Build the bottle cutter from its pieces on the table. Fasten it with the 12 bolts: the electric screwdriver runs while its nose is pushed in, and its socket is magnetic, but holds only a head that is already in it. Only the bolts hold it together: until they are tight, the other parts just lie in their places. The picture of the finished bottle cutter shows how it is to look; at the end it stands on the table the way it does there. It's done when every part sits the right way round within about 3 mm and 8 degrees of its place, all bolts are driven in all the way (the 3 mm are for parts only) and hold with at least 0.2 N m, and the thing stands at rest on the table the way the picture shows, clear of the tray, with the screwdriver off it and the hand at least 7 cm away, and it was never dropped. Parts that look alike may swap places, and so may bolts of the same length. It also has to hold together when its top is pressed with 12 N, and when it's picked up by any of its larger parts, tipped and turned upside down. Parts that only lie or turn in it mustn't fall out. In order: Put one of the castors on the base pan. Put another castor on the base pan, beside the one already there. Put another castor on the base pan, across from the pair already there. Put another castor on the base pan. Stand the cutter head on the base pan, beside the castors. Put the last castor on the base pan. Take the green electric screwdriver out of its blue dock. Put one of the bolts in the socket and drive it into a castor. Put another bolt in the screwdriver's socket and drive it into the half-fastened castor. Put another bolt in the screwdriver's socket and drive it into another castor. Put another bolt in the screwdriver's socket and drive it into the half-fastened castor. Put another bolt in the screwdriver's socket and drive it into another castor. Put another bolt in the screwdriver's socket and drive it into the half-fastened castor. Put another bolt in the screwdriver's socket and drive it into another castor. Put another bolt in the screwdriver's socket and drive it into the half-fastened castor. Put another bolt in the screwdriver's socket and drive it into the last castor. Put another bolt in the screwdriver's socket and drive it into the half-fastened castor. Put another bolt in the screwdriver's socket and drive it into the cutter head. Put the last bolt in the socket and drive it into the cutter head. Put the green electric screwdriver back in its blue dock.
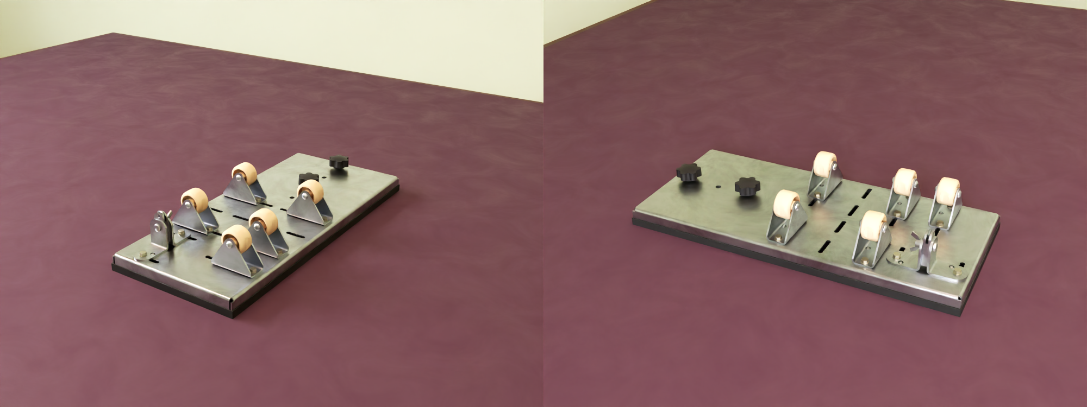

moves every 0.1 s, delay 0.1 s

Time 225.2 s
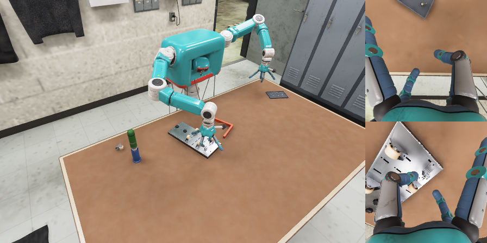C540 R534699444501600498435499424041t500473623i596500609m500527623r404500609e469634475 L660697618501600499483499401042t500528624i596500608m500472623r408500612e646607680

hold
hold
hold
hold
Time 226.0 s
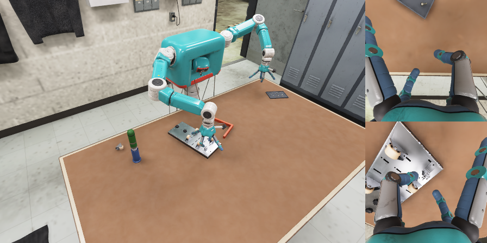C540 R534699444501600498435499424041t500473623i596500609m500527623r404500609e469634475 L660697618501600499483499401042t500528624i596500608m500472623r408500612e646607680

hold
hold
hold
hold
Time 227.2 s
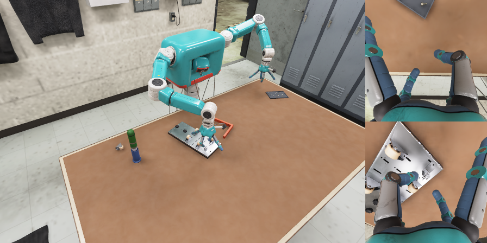C540 R534699444501600498435499424041t500473623i596500609m500527623r404500609e469634475 L660697618501600499483499401042t500528624i596500608m500472623r408500612e646607680

hold
hold
hold
hold
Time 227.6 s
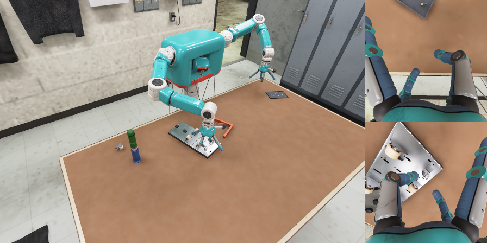C540 R534699444501600498435499424041t500473623i596500609m500527623r404500609e469634475 L660697618501600499483499401042t500528624i596500608m500472623r408500612e646607680

hold
hold
hold
hold
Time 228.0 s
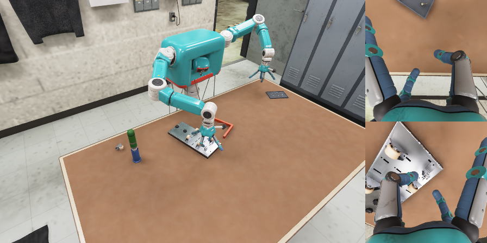C540 R534699444501600498435499424041t500473623i596500609m500527623r404500609e469634475 L660697618501600499483499401042t500528624i596500608m500472623r408500612e646607680

hold
hold
hold
hold
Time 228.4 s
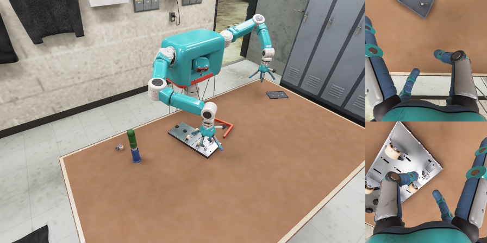C540 R534699444501600498435499424041t500473623i596500609m500527623r404500609e469634475 L660697618501600499483499401042t500528624i596500608m500472623r408500612e646607680

hold
hold
hold
R496498502500502500500
R488498504500507500500
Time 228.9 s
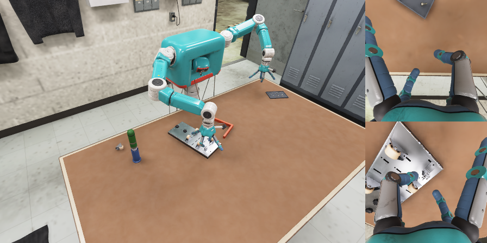C540 R534699444501600498435499424041t500473623i596500609m500527623r404500609e469634475 L660697618501600499483499401042t500528624i596500608m500472623r408500612e646607680

R477497508500513500500
R465496511501520499500
R457496514501526499500
R452496515501529500500
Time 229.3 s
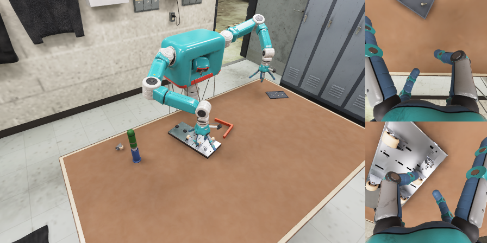C540 R525698447501600498422500438041t500473623i596500609m500527623r404500609e459632476 L660697618500600499483499401042t500528624i596500608m500472623r408500612e646607680

R451495516501529500500
R451495517501530500500
R451496517501530500500
R450496516501530500500
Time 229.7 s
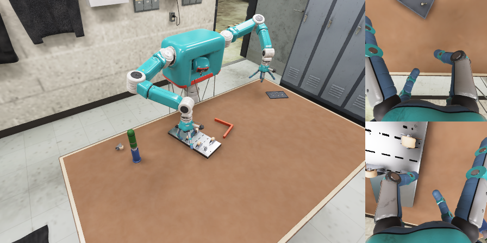C540 R504697453501600498403501477041t500473623i596500609m500527623r404500609e439626482 L660697618500600499483499401042t500528624i596500608m500472623r408500612e646607680

R450496516501530500500
R450496516501530500500
R450497517501530500500
R451497516501529500500
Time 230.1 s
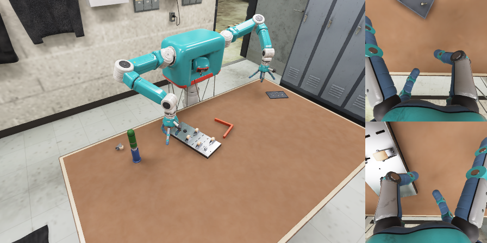C540 R483696460501600498403501522041t500473623i596500609m500527623r404500609e423615493 L660697618500600499483499401042t500528624i596500608m500472623r408500612e646607680

R451496514501530500500
R451496512500530500500
R451497509500529500500
R450498505501529500500
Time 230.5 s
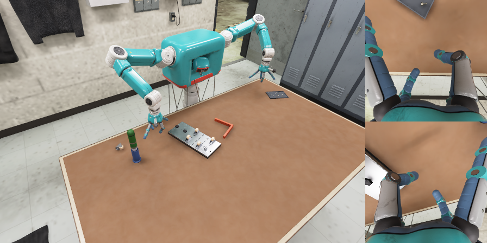C540 R461695466500600499422501563041t500473623i596500609m500527623r404500609e415602505 L660697618500600499483499401042t500528624i596500608m500472623r408500612e646607680

R450498500501530500500
R450497495500530500500
R451497491500529500500e496494511
R451497487501530500500
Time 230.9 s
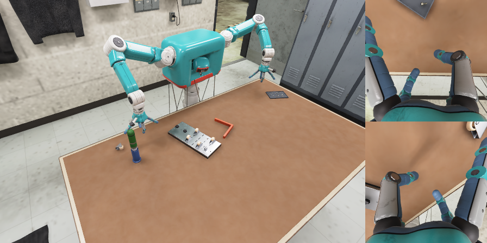C540 R440695467500600499457501590041t500473623i596500609m500527623r404500609e413593513 L660697618501600499483499401042t500528624i596500608m500472623r408500612e646607680

R452498484501530500500
R451499482500530501500
R454501482500529501500
R459505485500529500500
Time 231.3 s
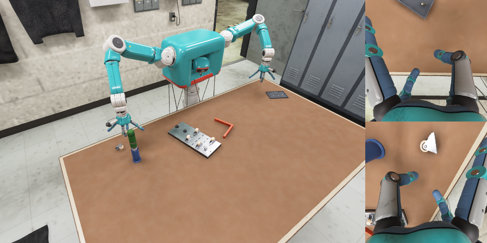C540 R419695460500600500501500600041t500473623i596500609m500527623r404500609e412594514 L660697618500600499483499401042t500528624i596500608m500472623r408500612e646607680

R469512489500526500500
R484520494500521501500
R495522498500515501500
R500517500500508500500
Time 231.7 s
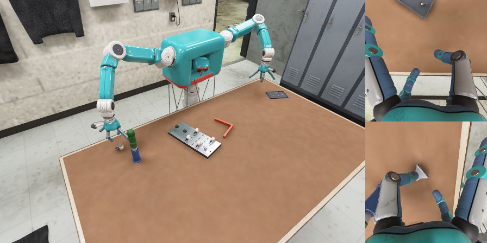C540 R406700455500600501539500592041t500473623i596500609m500527623r404500609e413600509 L660697618501600499483499401042t500528624i596500608m500472623r408500612e646607680

R500510501500503500500
R500505501
R500502500
hold
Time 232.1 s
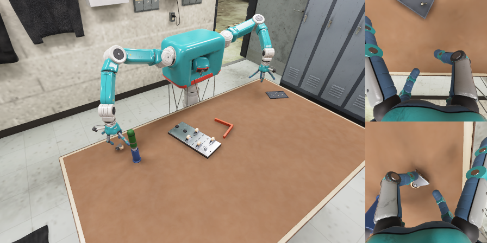C540 R406706455500600501546500589041t500473623i596500609m500527623r404500609e413603507 L660697618501600499483499401042t500528624i596500608m500472623r408500612e646607680

hold
R500499501
hold
hold
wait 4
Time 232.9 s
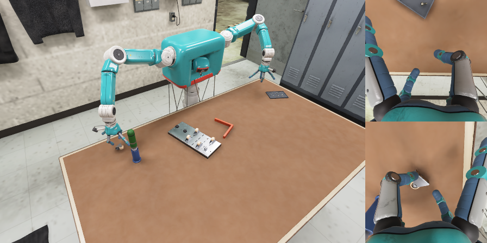C540 R406707455500600501546500589041t500473623i596500609m500527623r404500609e413604507 L660697618501600499483499401042t500528624i596500608m500472623r408500612e646607680

R503500498t500502500m500497500
R510502494500501500500t500503500i498500502m500495499r502500502
R515505491i496500503r503500503
R516507490500501500500t500499500i500500499m500501500r499500499
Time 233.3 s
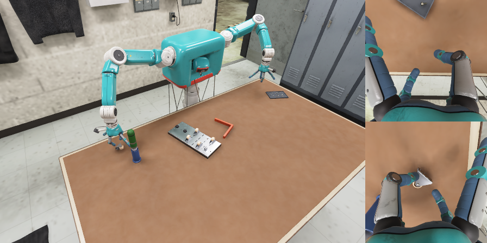C540 R409708453500600501546500589036t500475623i595500609m500524622r405500610e413605506 L660697618501600499483499401042t500528624i596500608m500472623r408500612e646607680

R513509492i502500498m500503501
R507510495499501500500r498500498
R503509497
R500508500500500500500
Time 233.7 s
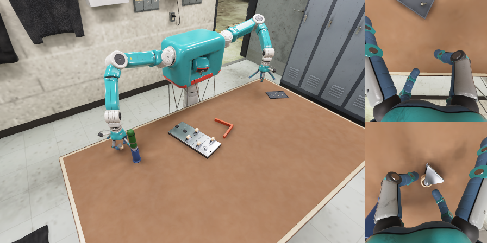C540 R413712450500600500547500588040t500473623i596500608m500526623r404500609e414609503 L660697618501600499483499401042t500528624i596500608m500472623r408500612e646607680

R500506501
R500504500
hold
hold
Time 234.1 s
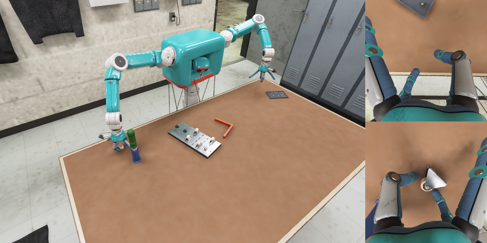C540 R413715450500600500547500588040t500473623i597500608m500526623r404500609e415611502 L660697618501600499483499401042t500528624i596500608m500472623r408500612e646607680

Rt500503500m500496500
Rt500504500m500495500
Rm500495500
Rt500504501m500495500
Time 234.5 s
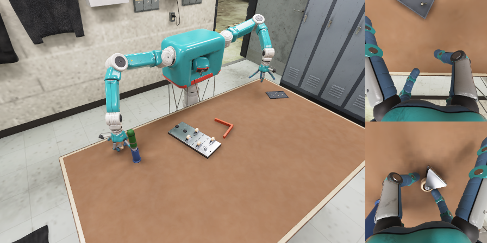C540 R413715450500600500547500588034t500476623i597500608m500523623r404500609e415612502 L660697618501600499483499401042t500528624i596500608m500472623r408500612e646607680

Rt500504501m500495500
Rt500504500m500495500
Rt500506500m500495500
Rt500506500m500495500
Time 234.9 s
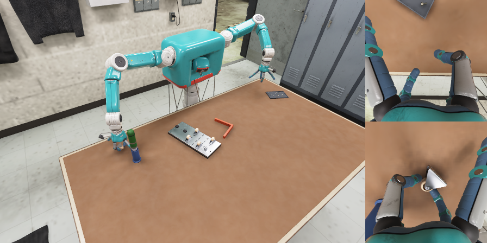C540 R413715450500600500547500588024t500481623i597500608m500518623r404500609e415612502 L660697618501600499483499401042t500528624i596500608m500472623r408500612e646607680

Rt500505500m500494500
Rt500502499m500497499
Rt500503497i497500503m500493496r503500502
Ri495500504r505500504
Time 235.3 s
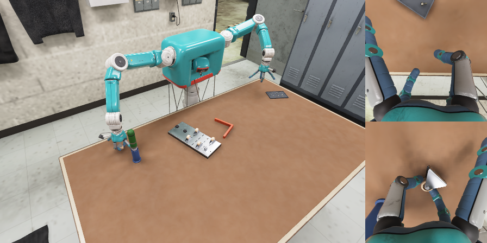C540 R413715450500600500547500588020t500484624i597500608m500516624r404500609e415611502 L660697618501600499483499401042t500528624i596500608m500472623r408500612e646607680

Rt500506498i495500504m500492497r505500504
Ri496500504m500493498
Ri495500504r504500503
Rr504500503
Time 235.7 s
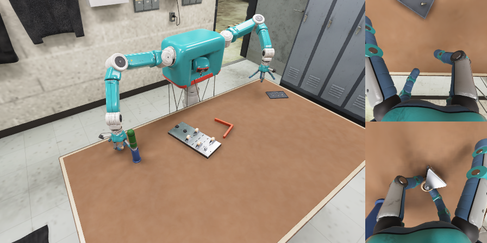C540 R413715450500600500547500588018t500484624i592500612m500516624r409500613e415612502 L660697618501600499483499401042t500528624i596500608m500472623r408500612e646607680

R499499501i497500502r504500503
hold
hold
Ri499500501
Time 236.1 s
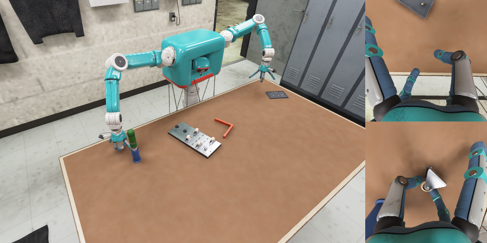C540 R413715450500600500547500588018t500484624i588500615m500516624r413500616e415611502 L660697618501600499483499401042t500528624i596500608m500472623r408500612e646607680

hold
hold
Ri500500499
Ri501500499
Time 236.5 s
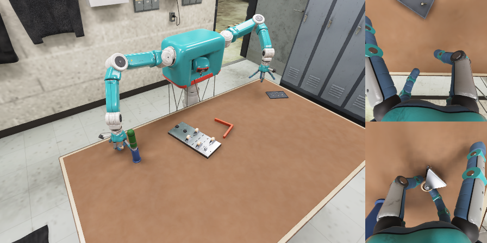C540 R413715450500600500547500588018t500484624i587500616m500516624r413500616e415611502 L660697618501600499483499401042t500528624i596500608m500472623r408500612e646607680

Ri501500499
Ri499500500
hold
hold
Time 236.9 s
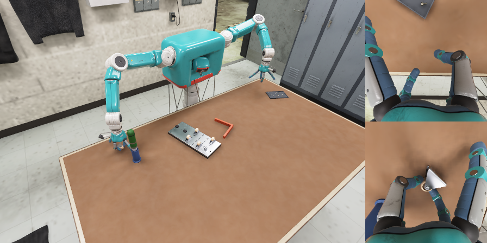C540 R413715450500600500547500588018t500484624i587500616m500515624r413500616e415611502 L660697618501600499483499401042t500528624i596500608m500472623r408500612e646607680

hold
hold
hold
hold
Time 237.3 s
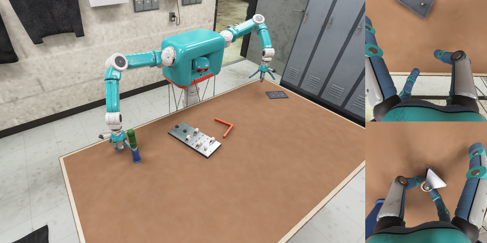C540 R413715450500600500547500588018t500484624i586500616m500515624r413500616e415611502 L660697618501600499483499401042t500528624i596500608m500472623r408500612e646607680

hold
hold
hold
R500498500
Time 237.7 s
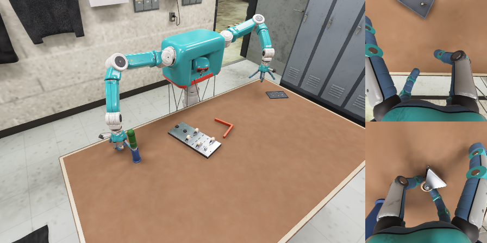C540 R413715450500600500547500588018t500484624i586500616m500515624r413500616e415611502 L660697618501600499483499401042t500528624i596500608m500472623r408500612e646607680

R500492500
R500482500500499500500
R500471500500494500500m500492496
R501464501500487500500
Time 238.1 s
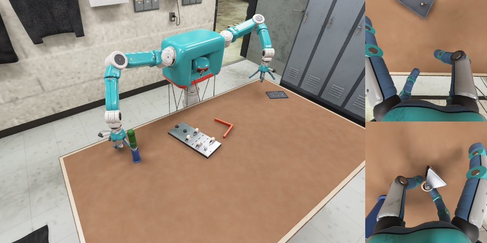C540 R413711450499600501546500589018t500484624i586500616m500516624r413500616e414609503 L660697618501600499483499401042t500528624i596500608m500472623r408500612e646607680

R506462504500481500500
R513465508500477500500
R524476514500475500500
R535489521500475499500
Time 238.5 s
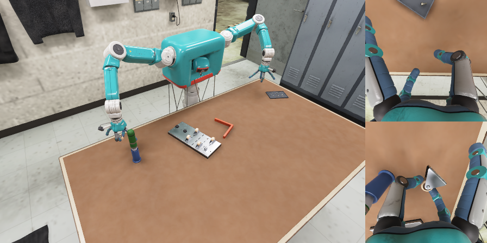C540 R417696453499600500518500598018t500484624i586500616m500515624r413500616e413600509 L660697618501600499483499401042t500528624i596500608m500472623r408500612e646607680

R541496524500475499500
R543498526500475500500
R544498525500476500500e498498504
R546498523501476500500
